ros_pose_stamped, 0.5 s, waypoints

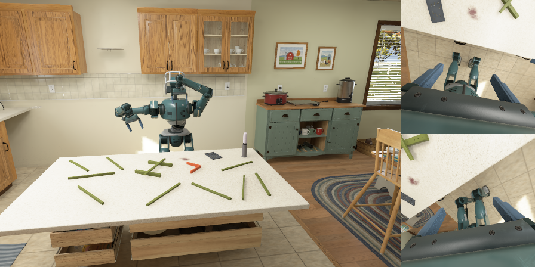R 369 -362 986, -4 35 -94, -38 -87 -31, 110. L 352 21 1204, 0 0 -100, 0 -100 0, 110. Base. Camera 2524 -121 1568, -95 14 -29, 15 99 0
right_pose: {position: {x: 0.3691, y: -0.3619, z: 0.9864}, orientation: {x: -0.967, y: 0.185, z: 0.053, w: 0.169}}
right_gripper: {position: 0.1100}
left_pose: {position: {x: 0.3524, y: 0.0211, z: 1.2042}, orientation: {x: -1.000, y: -0.001, z: 0.001, w: 0.001}}
left_gripper: {position: 0.1100}
base: {forward: 0.0000, left: 0.0000, turn_left: 0.000}

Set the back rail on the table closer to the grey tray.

right_pose: {position: {x: 0.4234, y: -0.3113, z: 1.0023}, orientation: {x: -0.999, y: 0.020, z: 0.011, w: 0.035}}
left_pose: {position: {x: 0.3526, y: 0.0216, z: 1.2044}, orientation: {x: -1.000, y: -0.001, z: 0.001, w: 0.001}}
base: {forward: 0.0001, left: 0.0000, turn_left: 0.000}
